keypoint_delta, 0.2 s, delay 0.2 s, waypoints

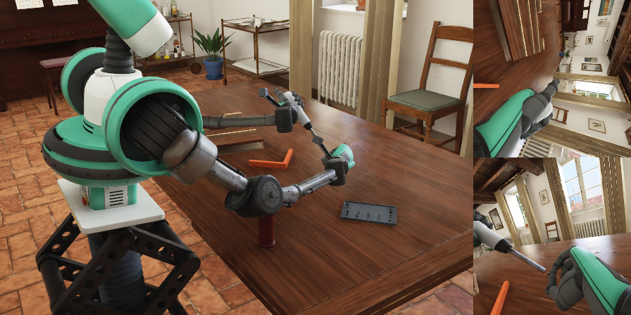R 270 632 1372, -30 49 82, 81 -32 49, 0, tips 18 41 105, 20 53 107, 7 45 63, -10 43 56, -22 42 51. L 193 442 1498, 64 -39 66, 39 -57 -72, 0, tips 68 -94 79, 21 -36 79, 5 -30 68, -11 -28 64, -27 -33 70. Base. Camera 706, -2 41 91, 100 4 0

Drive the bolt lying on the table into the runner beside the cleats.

R497495501498501499505498503t501511495i503485487m500499501r501499501l501500500 L500499500500500500500500500t496499502i501499495m500498494r499498496l500499497 B500500500
